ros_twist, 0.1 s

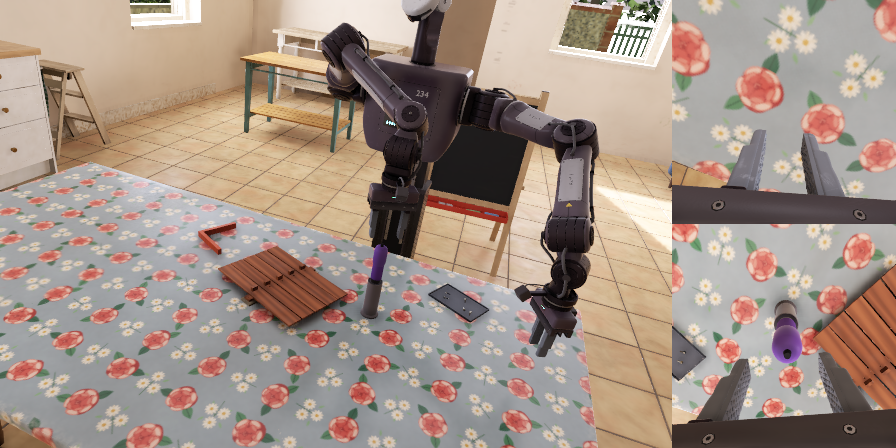R 503 81 251, -1 0 -100, 47 -88 0, 60. L 546 483 104, 0 0 -100, -92 -39 0, 31. Base. Camera 1495 277 781, -84 -28 -46, -37 92 12

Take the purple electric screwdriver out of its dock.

right_twist: {linear: {x: -0.001, y: -0.007, z: -0.074}, angular: {x: 0.00, y: 0.00, z: 0.00}}
right_gripper: {position: 0.060}
left_twist: {linear: {x: 0.000, y: 0.000, z: 0.000}, angular: {x: 0.00, y: 0.00, z: 0.00}}
left_gripper: {position: 0.031}
cmd_vel: {linear: {x: 0.000, y: 0.000}, angular: {z: 0.00}}
